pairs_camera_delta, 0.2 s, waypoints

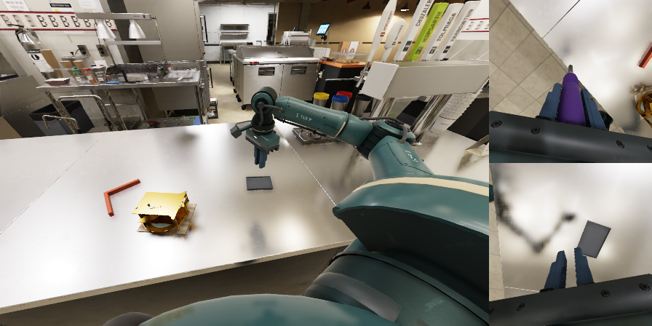R 53 -1 562, 0 79 61, -56 -51 66, 14. L -662 117 241, 0 79 61, 68 -45 58, 30. Base. Head -34 38. Camera 526, 0 -79 -62

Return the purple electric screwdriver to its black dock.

R: position x=+0 y=+0 z=+0 | L: position x=-14 y=+3 z=-6 rotation rx=+0.0 ry=-0.5 rz=-0.1 grip=-15 | head pan=+0.2 tilt=+0.0
